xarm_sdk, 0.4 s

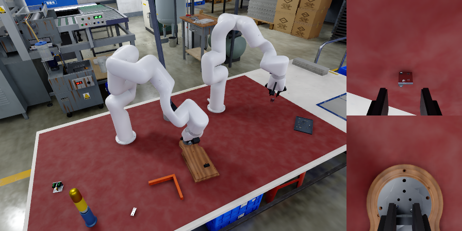R 311 -18 60, -48 4 -87, 11 99 -1, 17. L 208 695 95, -14 22 -97, -84 -55 0, 36. Camera 1057 -404 858, -74 30 -60, 41 91 -6
right.set_servo_cartesian([311.5, -18.3, 60.0, -179.1, -29.0, 173.1])
right.set_gripper_position(163)
left.set_servo_cartesian([207.9, 695.1, 94.7, -179.9, 15.1, -56.8])
left.set_gripper_position(340)

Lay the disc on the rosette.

right.set_servo_cartesian([311.7, -18.1, 57.4, -179.1, -29.0, 173.1])
right.set_gripper_position(76)
left.set_servo_cartesian([208.0, 695.1, 94.8, -179.9, 15.1, -56.8])
